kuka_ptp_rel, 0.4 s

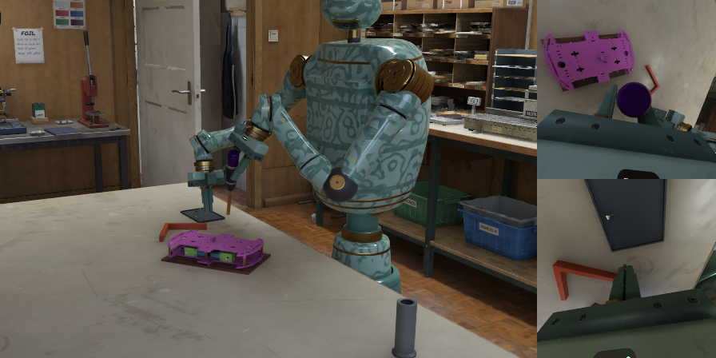R joints 11 50 -22 106 89 -98 -38, 377 -322 54, 3 22 -98, -100 -6 -4, 2. L joints 36 -3 -50 114 62 -137 126, 421 -57 229, 44 -26 -86, 19 -91 37, 32. Torso joints 365. Base. Camera 1194 1558 626, -47 -85 -23, -88 48 1

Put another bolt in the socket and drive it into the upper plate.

R: PTP_REL {A1 -1.12, A2 -1.80, A3 1.38, A4 0.13, A5 1.64, A6 4.03, A7 24.14}
R: GRIP(0.0)
L: PTP_REL {A1 0.02, A2 -0.08, A3 0.06, A4 0.04, A5 0.11, A6 -0.21, A7 0.09}
L: GRIP(0.0)
